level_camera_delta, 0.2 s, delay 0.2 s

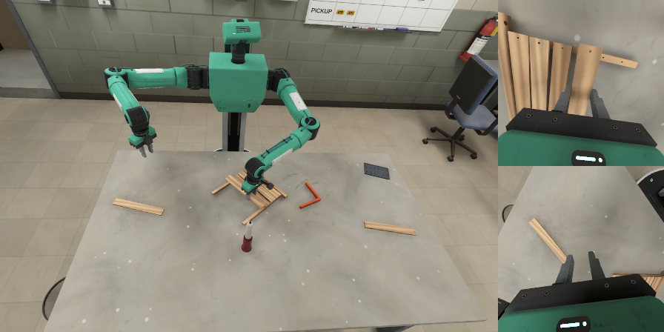R -412 876 878, 0 100 1, 57 -1 82, 29. L 91 1051 786, 0 100 0, -70 0 -72, 37. Base. Camera 1127, 6 73 68, 100 -8 0

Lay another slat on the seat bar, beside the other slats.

R501500500 L491525500500504500490 B500500500
